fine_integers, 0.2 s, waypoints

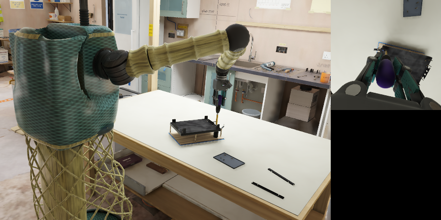R 739 -374 248, 2 1 -100, -84 53 -1, 32. Base. Camera -808 -1196 800, 73 59 -34, 64 -77 4
73931,-37416,24797,-15050,27339,-25,3223,0,0,0

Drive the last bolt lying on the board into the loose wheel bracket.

73828,-37526,23573,-15186,27252,-96,17,4,1,5
